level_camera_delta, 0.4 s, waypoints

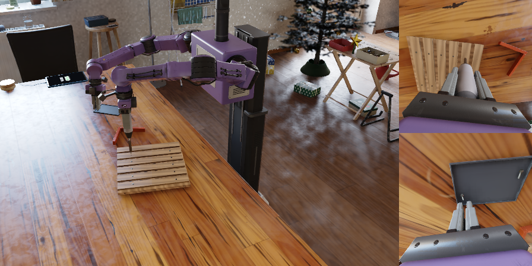R -551 954 1845, -3 98 -20, 99 0 -17, 9. L -303 801 1402, -1 100 0, -11 0 99, 37. Base. Camera 987, 0 52 86, 100 0 0

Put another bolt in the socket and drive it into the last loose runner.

R500499500500500500501 L501503499500500500490 B500500500
